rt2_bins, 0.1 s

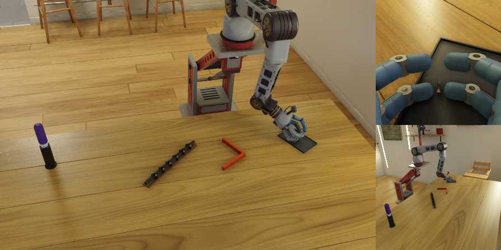R 704 165 22, 54 66 -52, 76 -65 -4, 12, tips 18 -14 130, 18 14 130, -18 14 131, -18 -14 130. Base. Camera 1802 -615 1125, -75 17 -64, 22 98 1

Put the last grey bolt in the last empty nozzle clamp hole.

0 128 128 128 128 128 128 251 128 129 128 128 127 128 128 127 128 128 129 128 128 128 128
